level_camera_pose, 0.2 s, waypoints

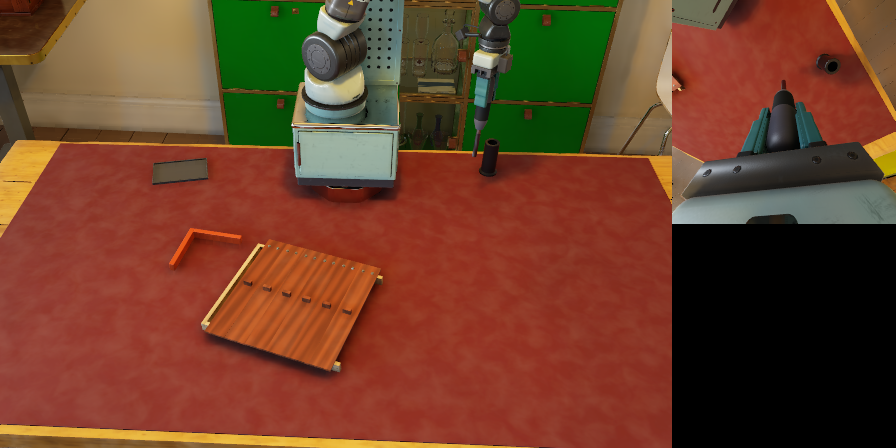R 348 841 1467, -2 100 -6, 59 6 81, 34. Camera 1129, 0 64 77, 100 1 0
R587710617498600494559506581034

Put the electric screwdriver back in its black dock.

R594709628501600498549502587001
